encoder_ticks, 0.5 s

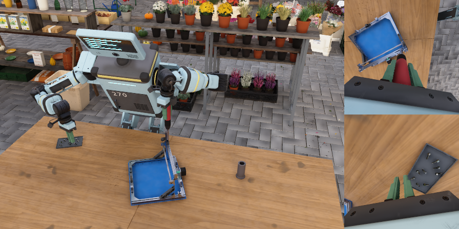R joints 82 56 -59 126 -107 91 90, 423 -227 63, 5 15 -99, -45 -88 -16, 12. L joints 154 69 -97 117 116 -106 126, 396 340 305, -4 -3 -100, -97 25 3, 31. Torso joints 366. Base. Camera 1747 778 1190, -81 -25 -53, -28 96 -2
2982,2686,1381,3478,836,3083,3069,12,3804,2834,939,3374,3364,837,3485,31,366,0,0,2048

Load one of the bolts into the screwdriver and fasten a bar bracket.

2946,2750,1393,3451,819,3135,3324,12,3804,2830,940,3373,3364,833,3483,0,366,0,0,2048
